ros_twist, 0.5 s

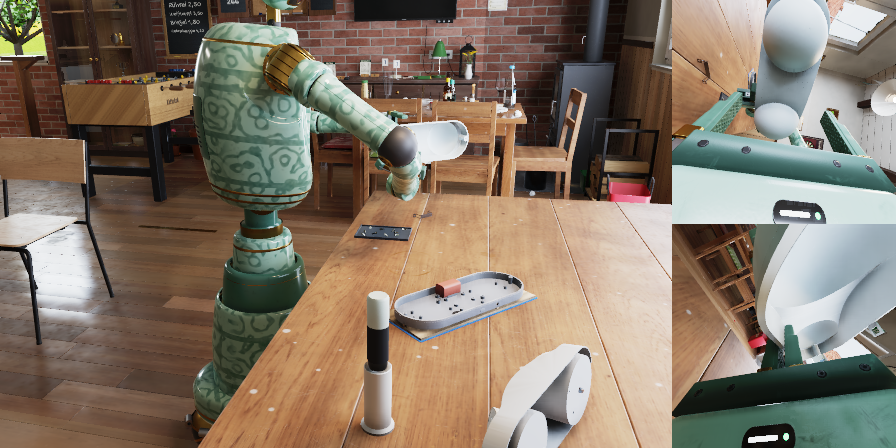R 477 -28 159, 53 84 11, 4 -16 99, 4. L 482 90 215, 16 -99 -1, 0 -1 100, 110. Base. Camera -212 -1621 542, 25 91 -32, 96 -27 -2

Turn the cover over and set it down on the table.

right_twist: {linear: {x: -0.001, y: 0.003, z: 0.000}, angular: {x: 0.01, y: -0.01, z: 0.01}}
right_gripper: {position: 0.000}
left_twist: {linear: {x: 0.000, y: -0.001, z: 0.000}, angular: {x: 0.00, y: 0.00, z: 0.00}}
left_gripper: {position: 0.110}
cmd_vel: {linear: {x: 0.000, y: 0.000}, angular: {z: 0.000}}
